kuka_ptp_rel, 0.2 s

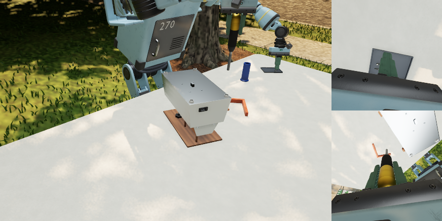R joints 119 26 -75 73 107 -107 101, 538 -133 395, -15 21 -97, -75 -67 -3, 31. L joints 63 83 -73 78 104 -52 -56, 395 604 31, 17 -16 -97, -67 -74 1, 0. Torso joints 456. Base. Camera 1072 -947 620, -63 59 -51, 67 74 1

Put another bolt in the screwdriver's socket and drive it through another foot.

R: PTP_REL {A1 -0.84, A2 0.38, A3 0.44, A4 5.40, A5 5.85, A6 5.24, A7 10.95}
R: GRIP(0.1)
L: PTP_REL {A1 0.06, A2 0.06, A3 0.05, A4 0.01, A5 0.06, A6 -0.05, A7 -0.05}
